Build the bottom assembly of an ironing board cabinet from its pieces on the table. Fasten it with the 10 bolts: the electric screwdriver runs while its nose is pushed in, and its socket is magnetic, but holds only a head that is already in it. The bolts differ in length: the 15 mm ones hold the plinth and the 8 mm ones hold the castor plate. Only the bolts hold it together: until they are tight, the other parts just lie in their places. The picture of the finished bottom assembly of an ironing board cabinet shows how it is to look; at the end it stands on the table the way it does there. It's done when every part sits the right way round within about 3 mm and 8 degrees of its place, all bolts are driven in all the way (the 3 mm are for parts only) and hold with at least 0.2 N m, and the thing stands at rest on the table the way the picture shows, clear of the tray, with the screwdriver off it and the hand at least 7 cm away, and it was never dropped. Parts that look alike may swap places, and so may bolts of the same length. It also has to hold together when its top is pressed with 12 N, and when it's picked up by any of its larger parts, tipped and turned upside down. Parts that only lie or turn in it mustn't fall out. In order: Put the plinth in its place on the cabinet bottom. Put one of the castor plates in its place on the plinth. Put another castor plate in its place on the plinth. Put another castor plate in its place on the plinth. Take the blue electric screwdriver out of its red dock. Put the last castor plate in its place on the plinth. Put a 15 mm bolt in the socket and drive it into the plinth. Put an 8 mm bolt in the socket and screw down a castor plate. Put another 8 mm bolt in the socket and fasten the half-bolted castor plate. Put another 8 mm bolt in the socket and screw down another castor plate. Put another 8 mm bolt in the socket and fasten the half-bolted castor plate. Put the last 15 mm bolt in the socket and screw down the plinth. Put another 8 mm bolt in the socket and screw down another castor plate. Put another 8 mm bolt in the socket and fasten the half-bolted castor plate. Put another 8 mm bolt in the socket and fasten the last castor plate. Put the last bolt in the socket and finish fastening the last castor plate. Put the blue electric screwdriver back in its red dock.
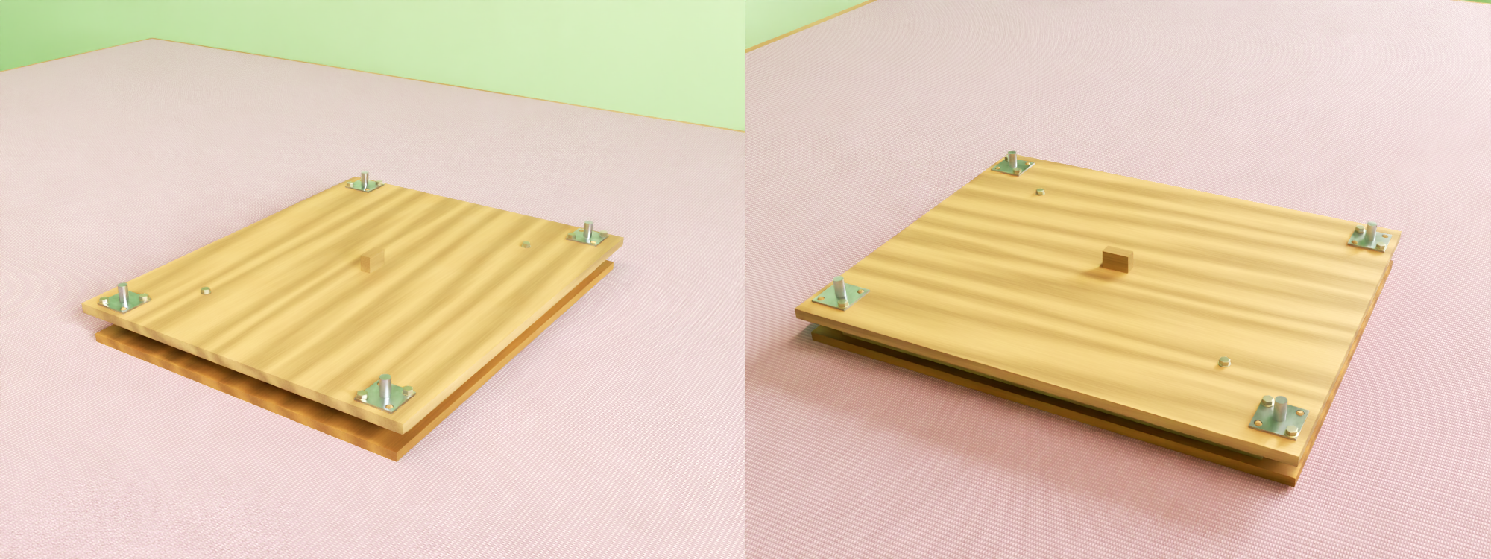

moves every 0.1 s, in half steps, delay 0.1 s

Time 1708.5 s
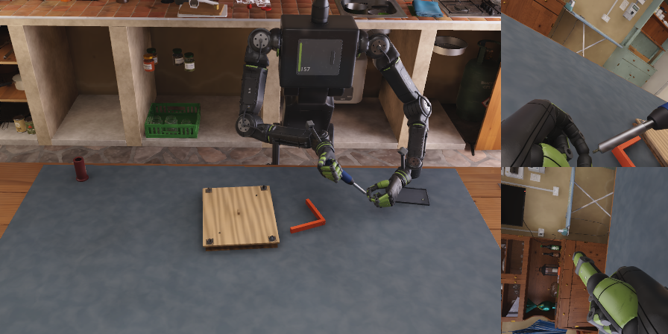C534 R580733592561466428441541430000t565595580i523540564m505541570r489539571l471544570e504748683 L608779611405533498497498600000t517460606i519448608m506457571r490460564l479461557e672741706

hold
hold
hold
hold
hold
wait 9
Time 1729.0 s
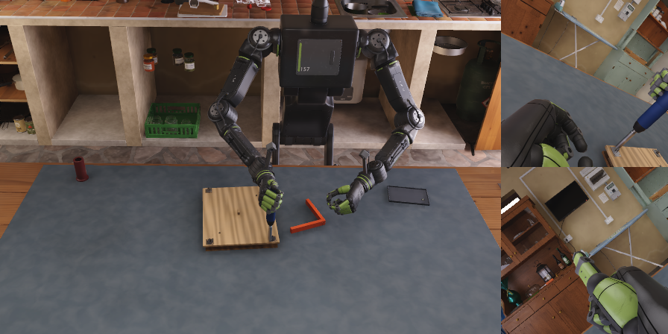C534 R534741555574512434437477426000t565595580i523540564m505541570r489539571l471544570e480729670 L568768589406533496496500600000t517464606i519442608m506456574r490460566l478461559e655737676

hold
R499508505
hold
hold
hold
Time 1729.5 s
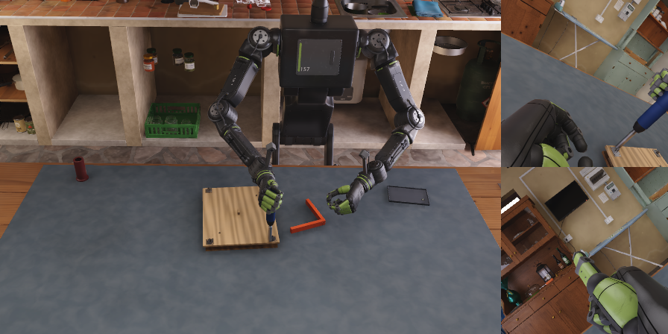C534 R534741555574512434437477426000t565595580i523540564m505541570r489539571l471544570e480729670 L568768589406533496496500600000t517464606i519442608m506456574r490460566l478461559e655737676

R499508505
hold
hold
R500508504
hold
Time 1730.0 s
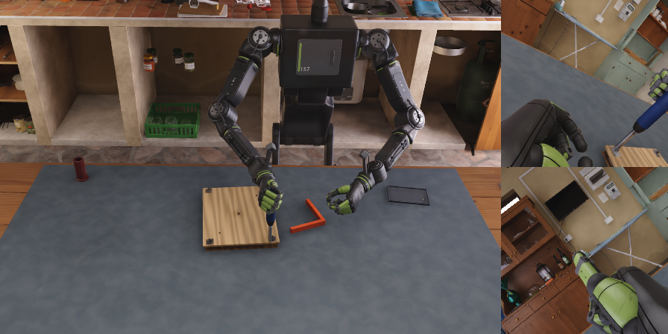C534 R534741555574512434437477426000t565595580i523540564m505541570r489539571l471544570e480729670 L568768589406533496496500600000t517464606i519442608m506456574r490460566l478461559e656737676

R499508505
R499508505
hold
hold
hold
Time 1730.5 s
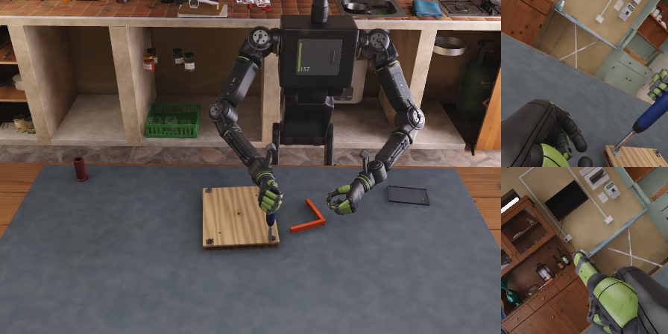C534 R534741555574512434437477426000t565595580i523540564m505541570r489539571l471544570e480729670 L568768589406533496496500600000t517464606i519442608m506456574r490460566l478461559e656737676

R500508507
hold
R499508505
R500508504
R500508504
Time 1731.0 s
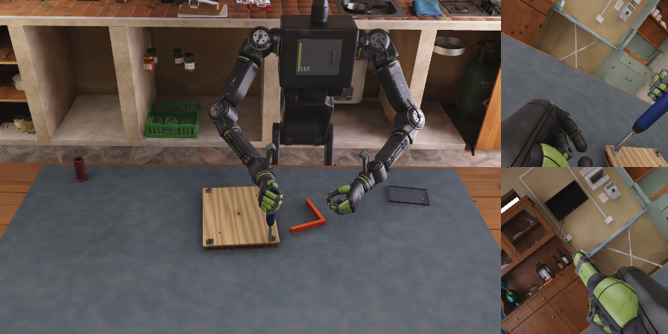C534 R534741555574512434437477426000t565595580i523540564m505541570r489539571l471544570e480729670 L568768589406533496496500600000t517464606i519442608m506456574r490460566l478461559e656737676

hold
R499508505
hold
Ri499501496m500501495
hold
